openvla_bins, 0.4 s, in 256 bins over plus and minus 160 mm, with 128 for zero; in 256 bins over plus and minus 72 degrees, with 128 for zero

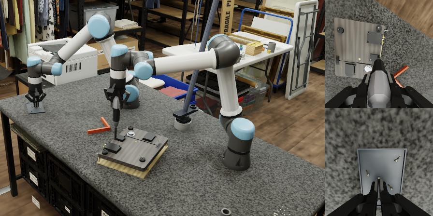R -773 -26 2157, -12 88 46, -91 10 -41, 2. L -225 -16 1733, -10 90 43, -97 -19 17, 32. Camera 1032, 9 -89 -44

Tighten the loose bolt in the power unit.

128 128 128 128 128 128 0 128 129 128 128 128 128 67
